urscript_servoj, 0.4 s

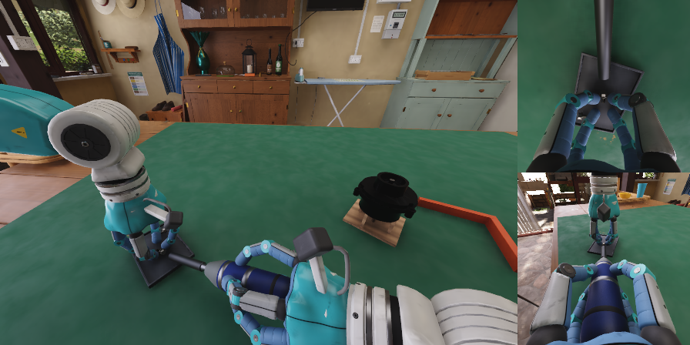R joints -3 23 -49 121 -150 31 -63, 294 23 65, 44 84 -32, 52 -53 -67, 27, tips 0 -20 122, 21 0 122, 0 20 123, -21 0 122. L joints 60 48 -82 109 -113 74 -87, 381 190 15, 0 0 -100, -95 -30 0, 20, tips 0 17 123, 17 0 123, 0 -17 123, -17 0 123. Torso joints 449. Base. Head 0 32. Camera 166 0 304, 85 0 -52, 0 -100 0
servoj([-0.0439, 0.3997, -0.8503, 2.1095, -2.6255, 0.5330, -1.1021]) # right
rq_move(200) # right
set_thumb([0.000, -0.020, 0.122]) # right
set_index([0.021, 0.000, 0.122]) # right
set_middle([0.000, 0.020, 0.123]) # right
set_ring([-0.021, 0.000, 0.122]) # right
servoj([1.0498, 0.8391, -1.4272, 1.9027, -1.9800, 1.2892, -1.5113]) # left
rq_move(214) # left
set_thumb([0.000, 0.017, 0.123]) # left
set_index([0.017, 0.000, 0.123]) # left
set_middle([0.000, -0.017, 0.123]) # left
set_ring([-0.017, 0.000, 0.123]) # left
set_torso([0.449])
set_base([0.000, 0.000, 0.0000])
set_head([0.0027, 0.5518])

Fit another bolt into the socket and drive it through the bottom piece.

servoj([-0.0485, 0.3553, -0.8359, 2.0798, -2.6092, 0.5490, -1.1465]) # right
rq_move(229) # right
set_thumb([0.001, 0.007, 0.105]) # right
set_index([-0.021, 0.005, 0.085]) # right
set_middle([0.003, -0.024, 0.083]) # right
set_ring([0.018, 0.006, 0.091]) # right
servoj([1.0492, 0.8387, -1.4277, 1.9022, -1.9809, 1.2884, -1.5111]) # left
rq_move(213) # left
set_base([0.000, 0.000, -0.0005])
